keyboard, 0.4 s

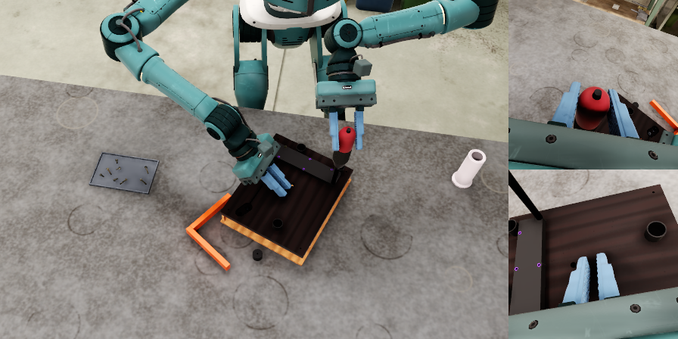R 69 1004 596, 62 70 -35, -48 -1 -88, 12. L 184 817 583, 4 54 -84, -100 3 -3, 34. Base. Camera 1830, 0 84 54, 100 0 0

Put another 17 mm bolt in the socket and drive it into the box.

R> x1 L> d2 s2 j1 x24
